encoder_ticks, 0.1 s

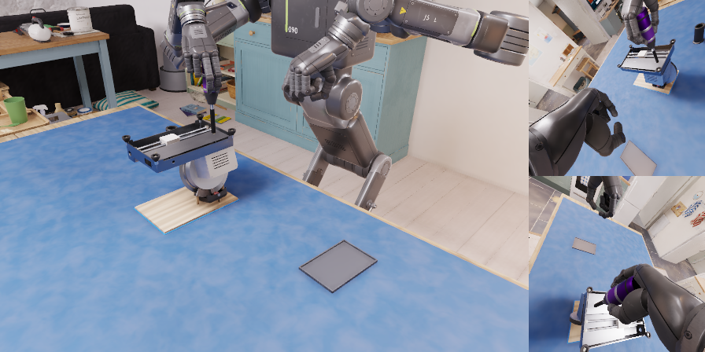R joints 63 13 -45 101 63 -92 5, 446 35 314, -4 2 -100, 47 88 0, 27, tips 14 28 124, 25 70 125, 6 71 125, -10 43 56, -22 42 51. L joints 68 80 -54 121 90 -67 6, 401 297 322, 0 0 -100, -82 57 0, 3, tips 18 -33 106, 18 -60 108, 7 -43 74, -10 -40 66, -22 -39 59. Torso joints 342. Base. Camera 1058 834 621, -62 -62 -49, -71 70 0
2763,2200,1539,3197,2764,1004,2107,27,14,28,124,25,70,125,6,71,125,-10,43,56,-22,42,51,2824,2954,1432,3425,3073,1287,2115,3,18,-33,106,18,-60,108,7,-43,74,-10,-40,66,-22,-39,59,342,0,0,2048

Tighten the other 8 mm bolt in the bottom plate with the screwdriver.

2769,2199,1542,3196,2767,1000,2109,12,18,60,111,23,56,121,5,52,117,-10,43,56,-22,42,52,2824,2955,1433,3426,3073,1287,2115,3,17,-33,107,18,-60,108,6,-43,74,-10,-40,65,-21,-40,60,342,0,0,2048
